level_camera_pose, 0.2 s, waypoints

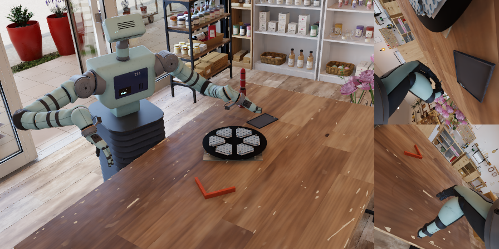R -400 859 1314, 1 100 0, 70 -1 -71, 81, tips 13 -11 103, 18 87 105, 3 89 105. L 315 919 1794, 67 48 56, -57 -16 81, 0, tips 15 -34 91, 16 -45 91, 6 -36 57. Base. Camera 1007, -3 48 88, 100 7 0
R400715579501600500570499429081t500500500i500500500m500500500 L579730698567548556443484581000t500500500i500500500m500500500 B500500500

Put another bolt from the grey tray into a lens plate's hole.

Ri500501499 L576730697570549552449484584000t500498499i500502499
